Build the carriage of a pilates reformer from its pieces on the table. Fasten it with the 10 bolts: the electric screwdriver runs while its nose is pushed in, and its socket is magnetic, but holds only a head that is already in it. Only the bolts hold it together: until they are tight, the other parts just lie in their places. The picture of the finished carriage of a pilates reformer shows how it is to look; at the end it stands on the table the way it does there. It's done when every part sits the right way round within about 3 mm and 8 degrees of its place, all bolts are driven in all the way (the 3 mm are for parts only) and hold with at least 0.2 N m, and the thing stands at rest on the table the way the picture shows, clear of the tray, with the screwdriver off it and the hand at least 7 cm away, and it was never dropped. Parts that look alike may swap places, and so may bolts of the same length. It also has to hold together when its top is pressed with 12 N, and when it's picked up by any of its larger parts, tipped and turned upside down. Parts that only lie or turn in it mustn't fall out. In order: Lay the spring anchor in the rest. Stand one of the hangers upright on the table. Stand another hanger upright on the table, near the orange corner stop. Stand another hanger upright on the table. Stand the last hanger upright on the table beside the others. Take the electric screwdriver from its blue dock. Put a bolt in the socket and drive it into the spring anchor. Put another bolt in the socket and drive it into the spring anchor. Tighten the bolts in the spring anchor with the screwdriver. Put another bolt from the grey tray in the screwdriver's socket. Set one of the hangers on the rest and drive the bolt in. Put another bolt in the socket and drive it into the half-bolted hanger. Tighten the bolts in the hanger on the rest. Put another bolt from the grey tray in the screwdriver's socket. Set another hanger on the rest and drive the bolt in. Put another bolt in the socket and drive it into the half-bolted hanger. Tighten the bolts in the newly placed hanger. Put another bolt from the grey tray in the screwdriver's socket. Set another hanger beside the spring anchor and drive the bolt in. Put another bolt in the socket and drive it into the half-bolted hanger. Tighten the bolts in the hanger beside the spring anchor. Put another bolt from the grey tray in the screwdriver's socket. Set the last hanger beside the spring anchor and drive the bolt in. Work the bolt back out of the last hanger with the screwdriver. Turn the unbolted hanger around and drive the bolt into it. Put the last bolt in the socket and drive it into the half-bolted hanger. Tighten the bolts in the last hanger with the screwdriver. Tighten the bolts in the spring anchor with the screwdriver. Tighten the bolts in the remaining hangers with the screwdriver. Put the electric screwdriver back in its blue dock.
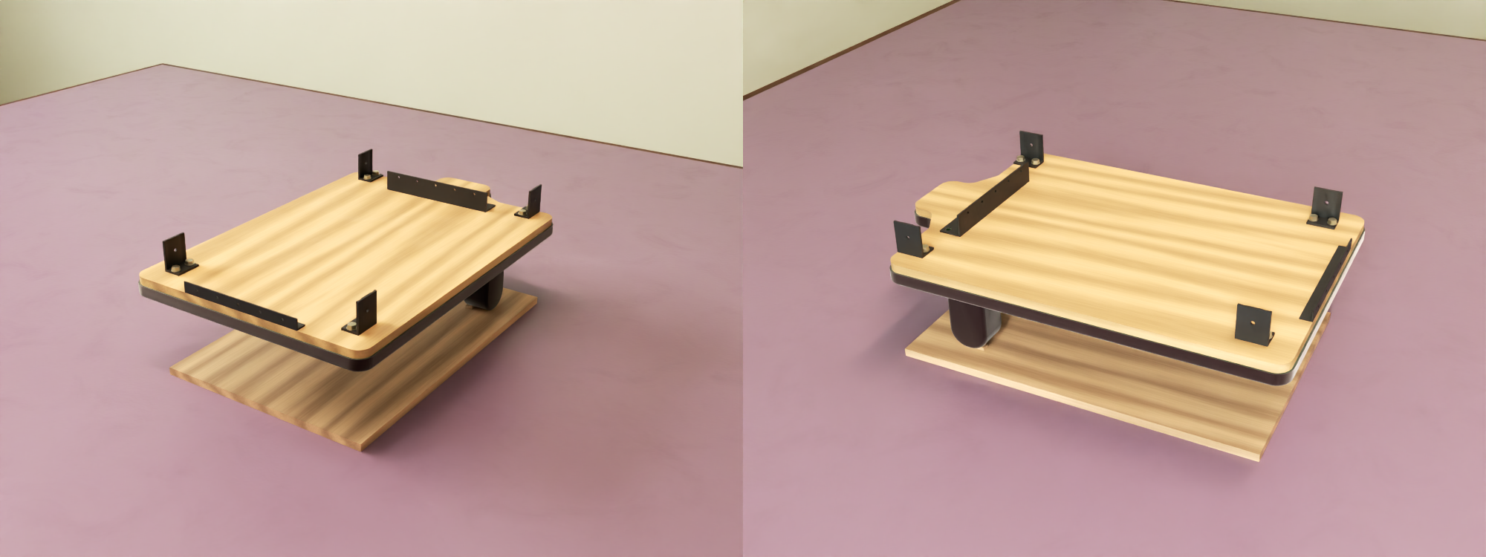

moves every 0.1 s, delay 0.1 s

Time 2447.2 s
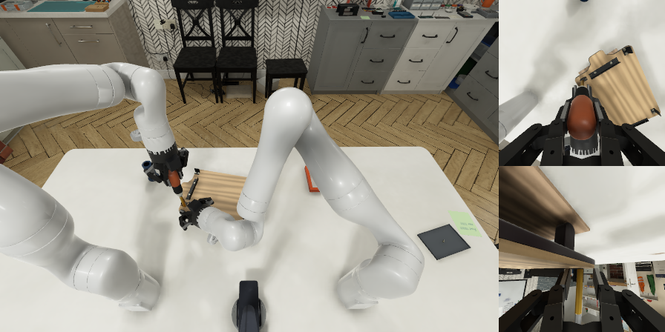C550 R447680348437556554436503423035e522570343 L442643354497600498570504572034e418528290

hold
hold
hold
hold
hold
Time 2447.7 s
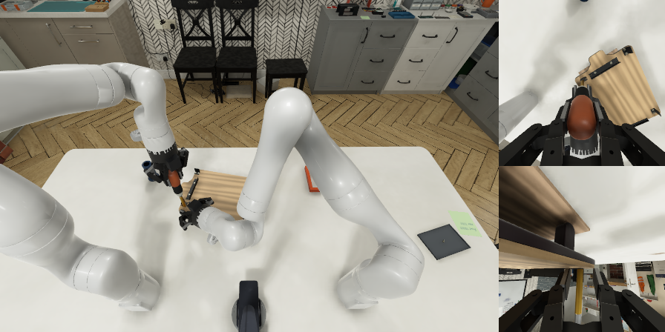C550 R447680348437556554436503423035e522570343 L442643354497600498570504572034e418528290

hold
hold
hold
hold
hold
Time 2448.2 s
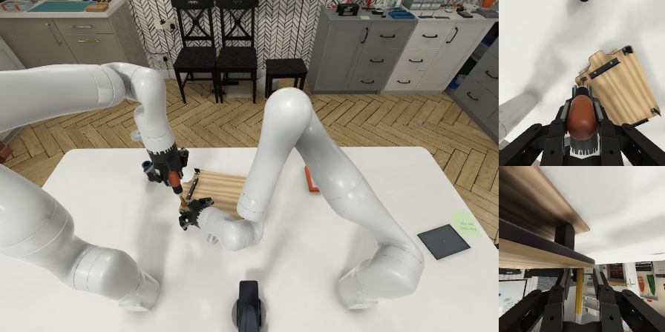C550 R447680348437556554436503423035e522570343 L442643354497600498570504572034e418528290

R502517499 L504499504498501501500
hold
R502518499 L504498505498500501500
R502519499 L504499505497500501500
L505499506
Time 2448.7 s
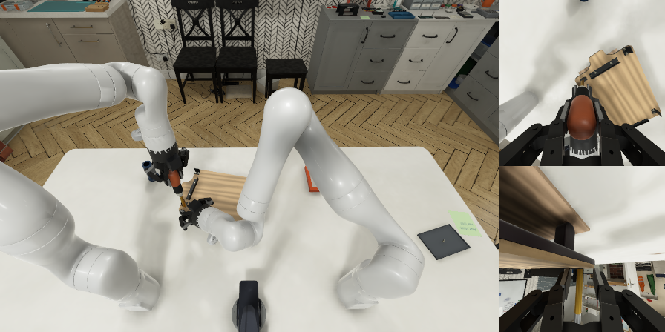C550 R447680348437556554436503423035e521570343 L442643354496600497570505571034e418529291

R502520499 L505499505497500502500
R502520498 L504499505
L502498502499500500500
R502518499 L502496502
L502494502500500500500
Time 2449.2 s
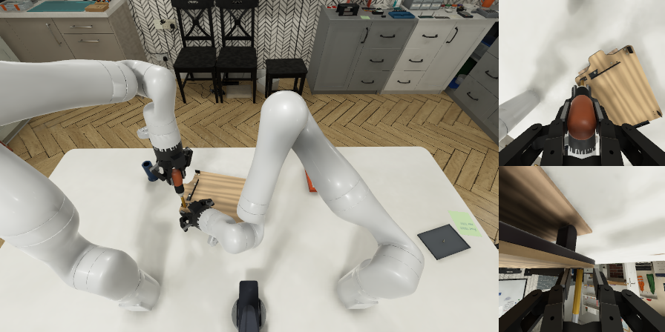C550 R447681347437555554436503423034e520572343 L444644355493600493570510571034e420529297

R502515499 L502493502
hold
hold
hold
hold
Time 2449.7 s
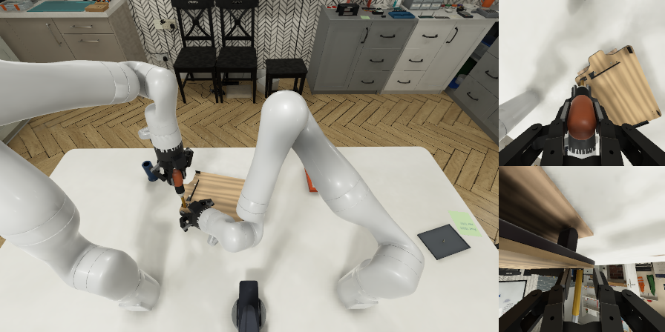C550 R447682348437556554436502423034e520572344 L444645355493600493570510571034e420529298

hold
hold
hold
hold
hold
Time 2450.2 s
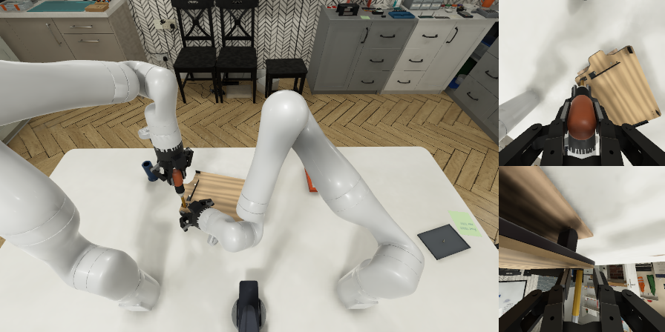C550 R447682348437556554436502423034e520572344 L444645355493600493570510571034e420529298

hold
hold
hold
hold
hold
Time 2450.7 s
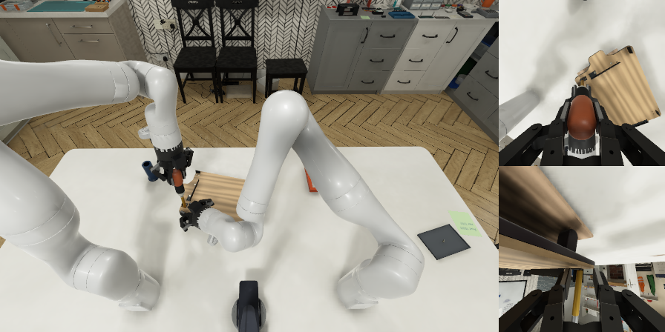C550 R447682348437556554436502423034e520572344 L444645355493600493570510571034e420529298

hold
hold
hold
hold
hold
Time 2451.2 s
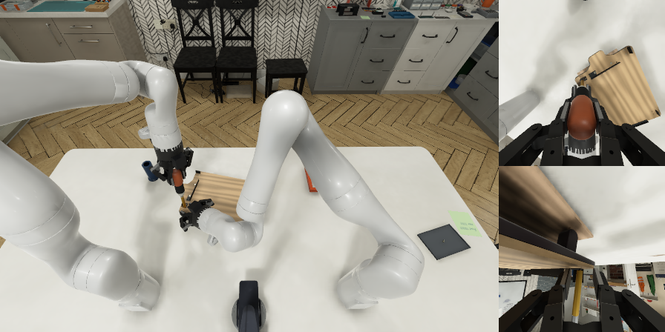C550 R447682348437556554436502423034e520572344 L444644355493599493570510571034e420529298

hold
hold
hold
hold
hold
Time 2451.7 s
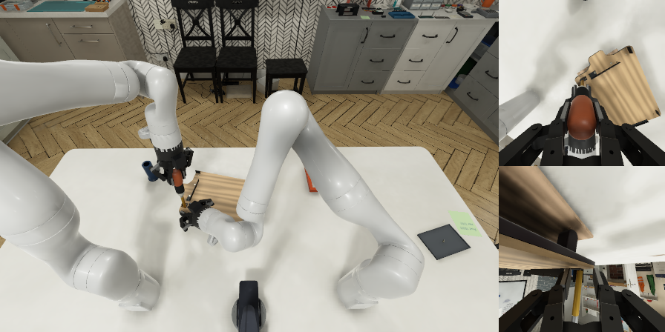C550 R447682348437556554436502423034e520572344 L444644355493599493570510571034e420529298

hold
hold
hold
hold
hold
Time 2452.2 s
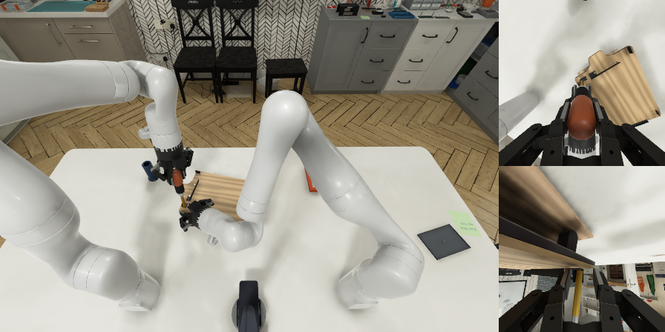C550 R447682348437556554436502423034e520572344 L444644355493599493570510571034e420529298

hold
hold
hold
hold
hold
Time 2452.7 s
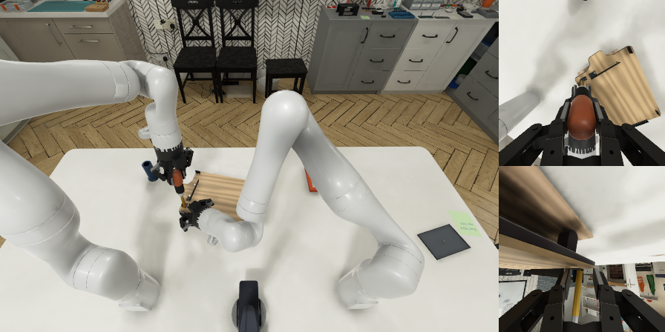C550 R447682348437556554436502423034e520572344 L444644355493599493570510571034e420529298

hold
hold
hold
hold
hold
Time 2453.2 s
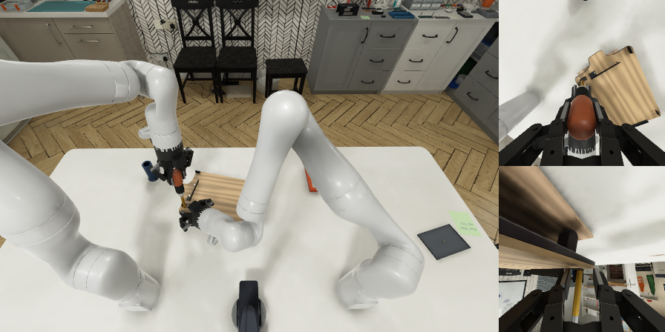C550 R447682348437556554436502423034e520572344 L444644355492599493570510571034e420529298

hold
hold
hold
hold
hold
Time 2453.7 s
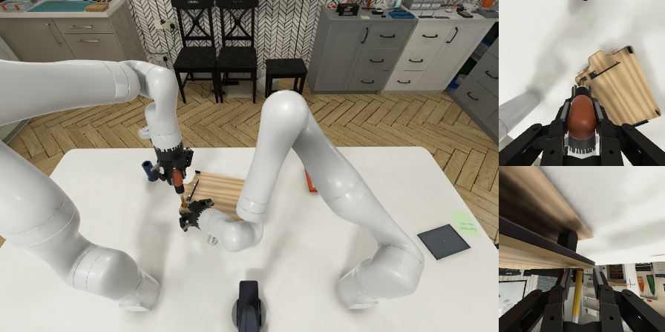C550 R447682348437556554436502423034e520572344 L444644355492599493570510571034e420529298

hold
hold
hold
hold
hold
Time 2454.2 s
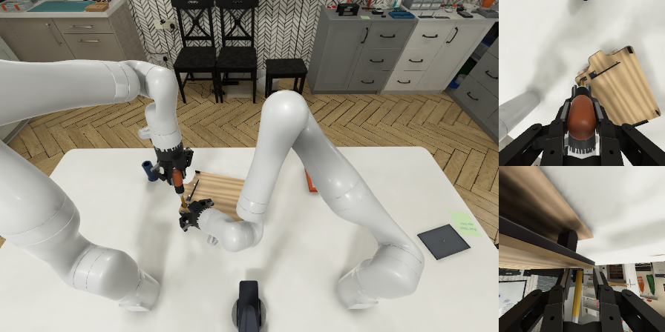C550 R446682348437556554436502423034e520572344 L444644355492599493570510571034e420529298

hold
hold
hold
hold
hold
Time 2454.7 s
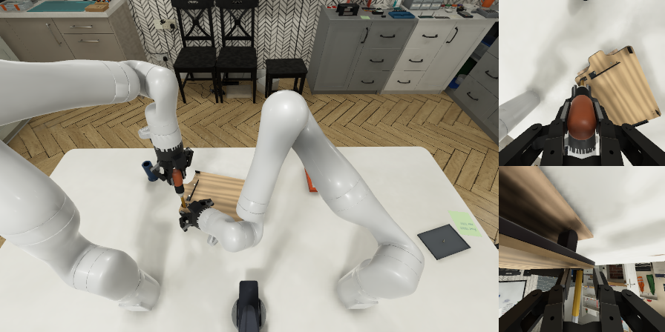C550 R446682348437556554436502423034e520572344 L444644355492599493570510571034e420529298

hold
hold
hold
hold
hold
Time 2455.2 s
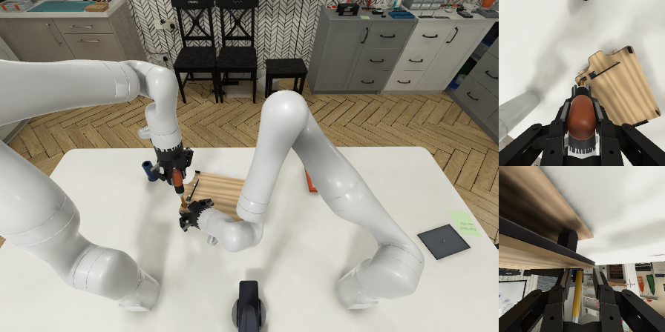C550 R446682348437556554436502423034e520572344 L444644355492599493570510571034e420529298

hold
hold
R504511499 L500493500501500498500
R504509499 L499493499502500497500
R503507500 L499492499502500497500
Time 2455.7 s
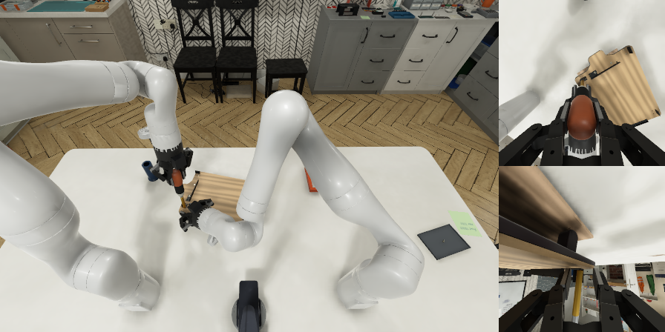C550 R447682348437556554436502423034e520572344 L444644355493600494570509571034e420529297

R502506500 L499493499502500498500
R502504500 L499494498502500498500
R502503499 L499495498502500497500
R502502500 L499495498502500497500
R501500500 L498496498502500498500
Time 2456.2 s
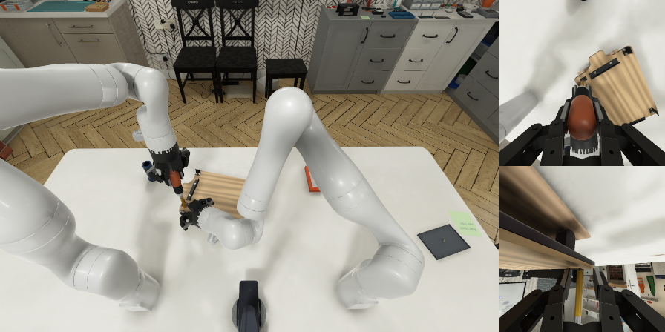C550 R447681348437557553436502423034e522570344 L443644354496600497570505571034e419529292

R500499501 L498496498503500498500
R500499500 L498497498502500498500
L499498498
hold
L500498500
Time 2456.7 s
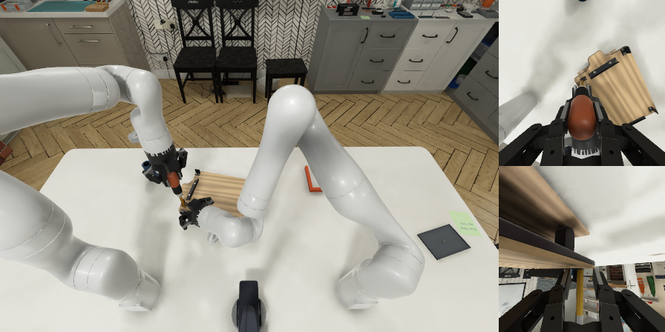C550 R447680348438558552436501423034e523569343 L442643353499600499570501571034e418528288

hold
hold
hold
hold
hold
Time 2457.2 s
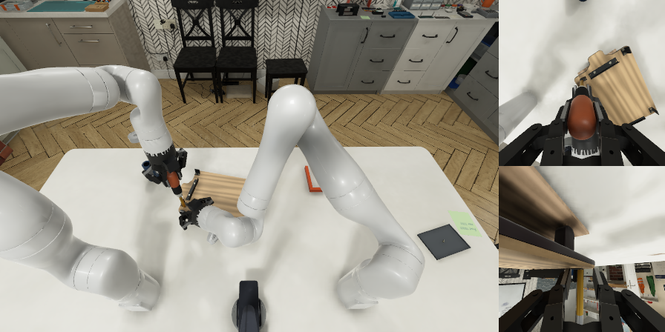C550 R447680348437558552437501423034e523569344 L442643353498600499570502571034e418528288

hold
hold
hold
hold
hold
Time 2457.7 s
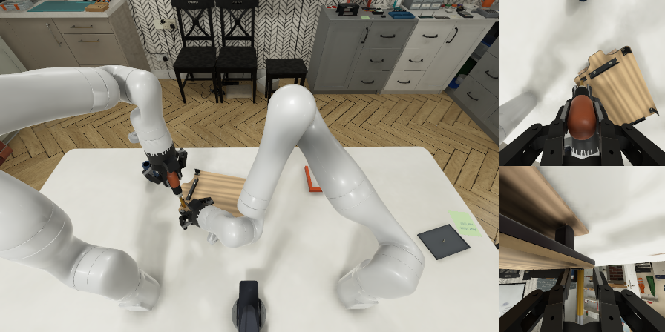C550 R447680348438558552436501423034e523569344 L442643353498600499570502571034e418528288

hold
hold
hold
hold
hold
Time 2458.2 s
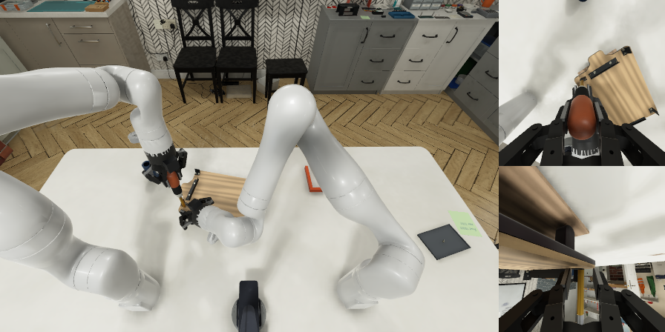C550 R447680348438558552436501423034e523569343 L442643353498600499570502571034e418528288

hold
hold
hold
hold
hold
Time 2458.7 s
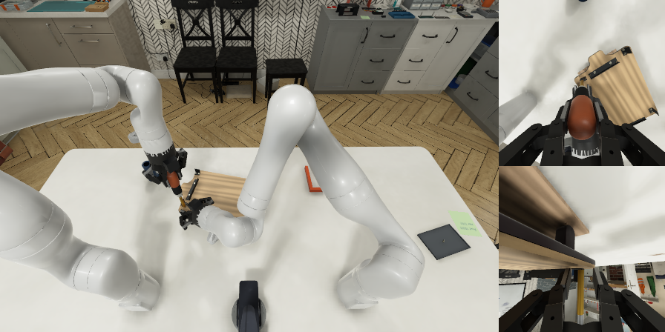C550 R447680348438558552436501423034e523569343 L442643353498600499570502571034e418528288

hold
hold
hold
hold
hold
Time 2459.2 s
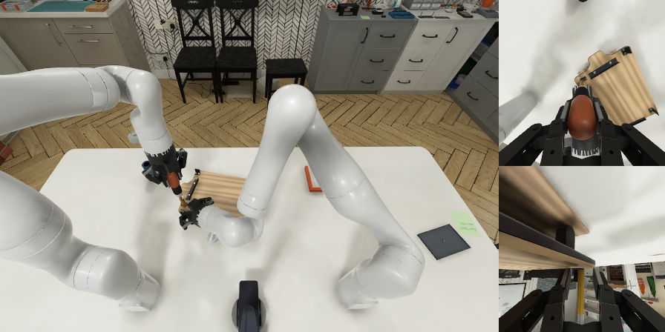C550 R447680348438558552436501423034e523569343 L442643353498600500570501571034e418528288

hold
hold
hold
hold
hold
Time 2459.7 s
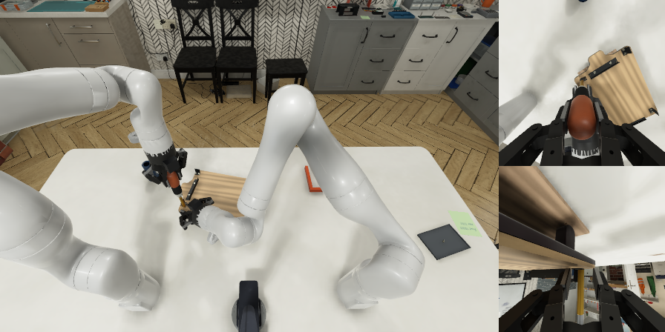C550 R447680348438558552436501423034e523569343 L442643353498600500570501571034e418528288

hold
hold
hold
hold
hold
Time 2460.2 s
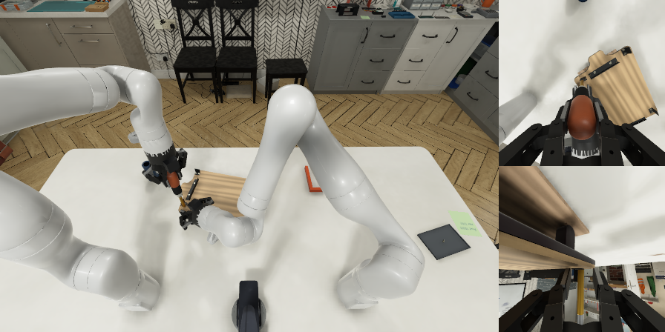C550 R447680348438558552436501423034e523569343 L442643353498600500570501571034e418528288

hold
hold
hold
hold
hold
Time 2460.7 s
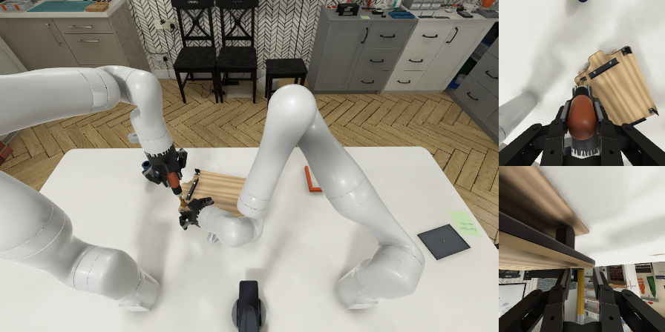C550 R447680348438558552436501423034e523569343 L442643353498600500570501571034e418528288

hold
hold
hold
hold
hold
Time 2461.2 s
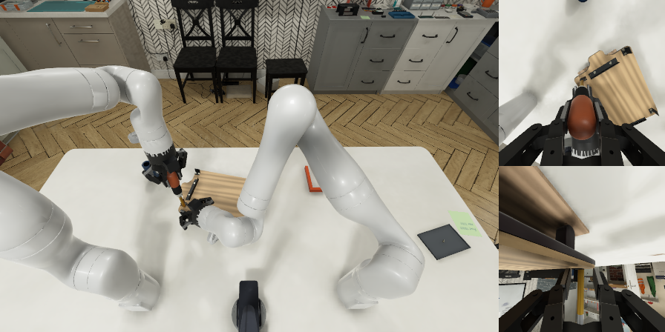C550 R447680348438558552436501423034e523569343 L442643353498600500570501571034e418528288

hold
hold
hold
hold
hold
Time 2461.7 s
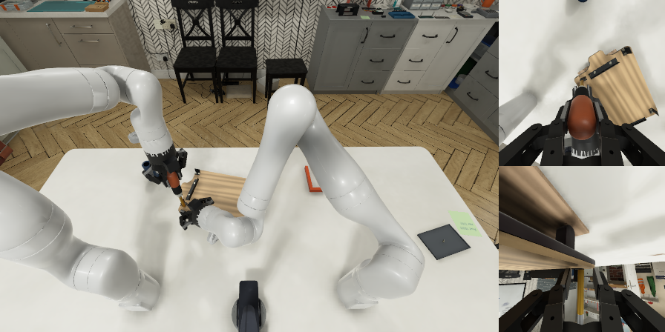C550 R447680348438558552436501423034e523569343 L442643353498600500570501571034e418528288

hold
hold
hold
hold
hold
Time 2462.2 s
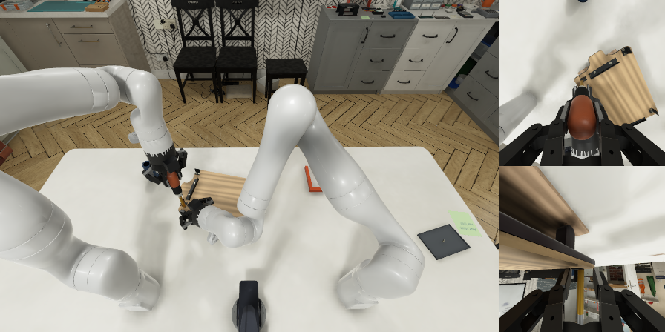C550 R447680348438558552436501423034e523569343 L442643353498600500570501571034e418528287

hold
hold
hold
hold
hold
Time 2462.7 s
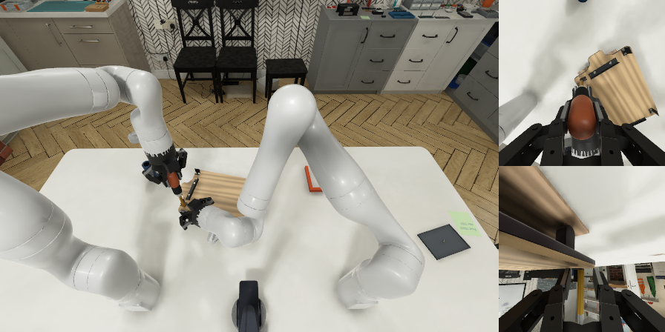C550 R447680348438558552436501423034e523569343 L442643353498600500570501571034e418528287

hold
hold
hold
hold
hold
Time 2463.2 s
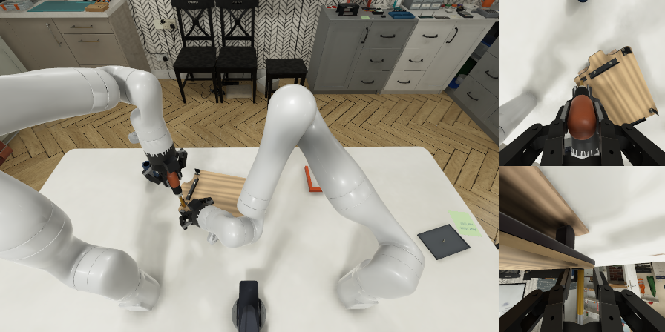C550 R447680348438558552436501423034e523569343 L442643353498600500570501571034e418528287

hold
hold
hold
hold
hold
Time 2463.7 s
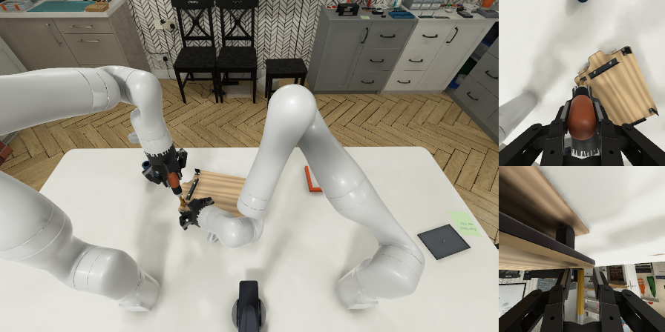C550 R447680348438558552436501423034e523569343 L442643353498600500570501571034e418528287

hold
hold
hold
hold
hold
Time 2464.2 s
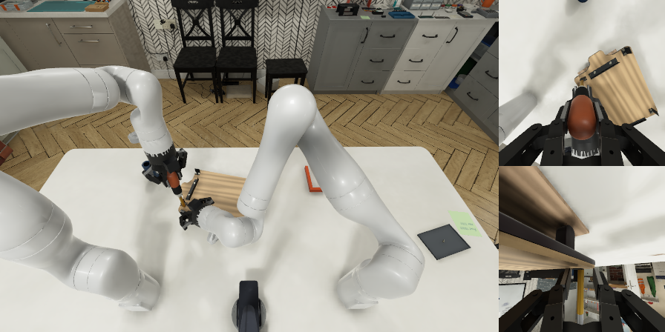C550 R447680348438558552436501423034e523569343 L442643353498600500570501571034e418528287

hold
hold
hold
hold
hold
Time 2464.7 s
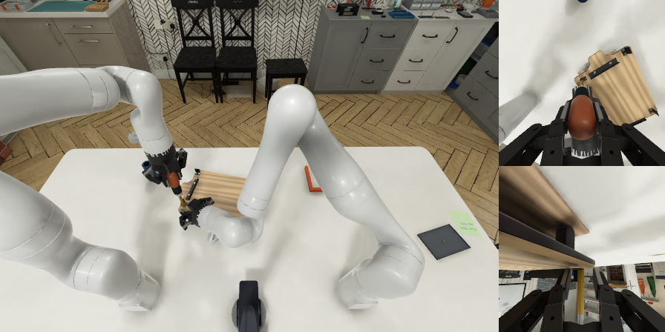C550 R447680348438558552436501423034e523569343 L442643353498600500570501571034e418528287

hold
hold
R500502500 L501496500
R500503500
R500504500
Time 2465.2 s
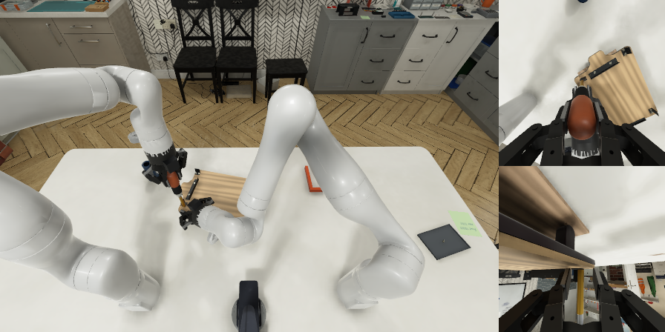C550 R447680348438558553436501423034e523569343 L442643353498600500570501571034e418528287

R500505500 L501496500
R500506500 L501495500
hold
R500507499
R500508499 L501494500
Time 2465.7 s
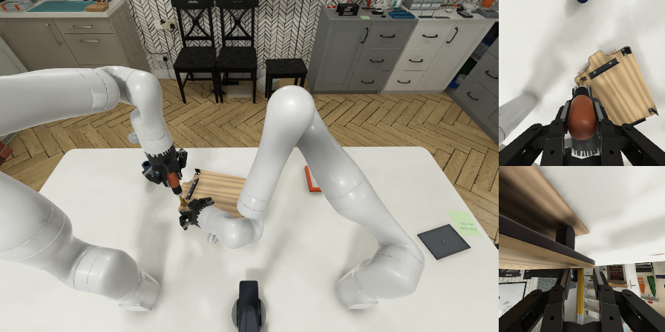C550 R447680348438557553436502423034e523569343 L442643353498600500570501571034e418528287

hold
hold
R500508500
hold
hold
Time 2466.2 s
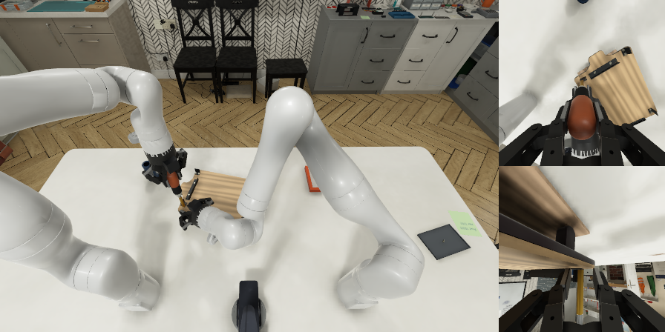C550 R447680348438557553436502423034e522570343 L441643353498600500570501571034e418528287

hold
hold
hold
hold
hold
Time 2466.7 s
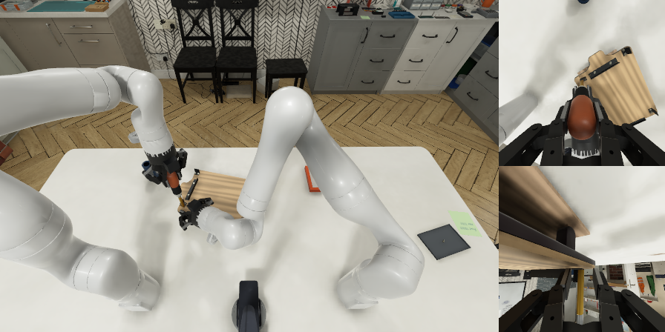C550 R446680348437557553436502423034e522570343 L441643353497600500570502571034e418528288

hold
hold
hold
hold
hold
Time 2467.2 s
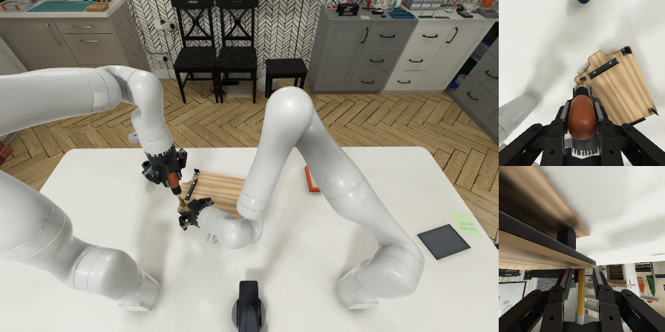C550 R447680348437557553436502423034e522570343 L441643353497600500570502571033e418528288

hold
hold
hold
hold
hold
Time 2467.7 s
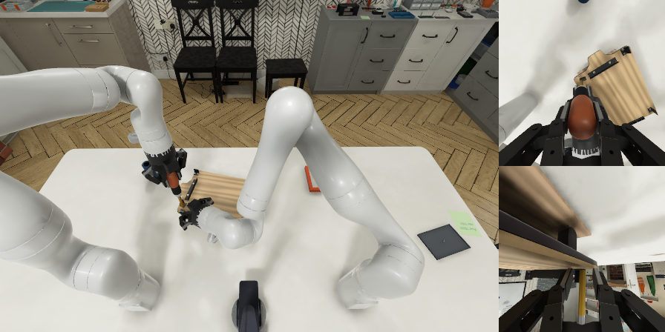C550 R447680348437557553436502423033e522570343 L441643353497600500570502571034e418528287

hold
hold
hold
hold
hold
